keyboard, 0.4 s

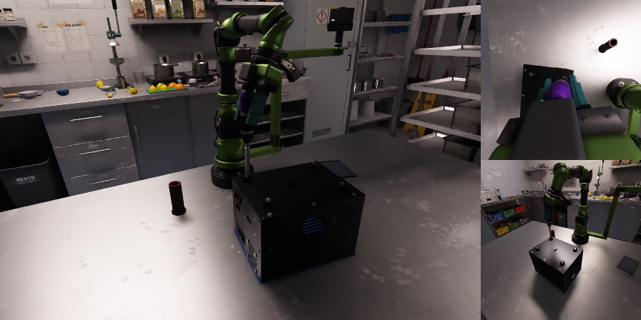R 8 179 618, -34 91 -25, -59 0 81, 35. Camera 524, -1 42 91, 100 3 0

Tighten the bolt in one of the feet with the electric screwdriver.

> w6 x34
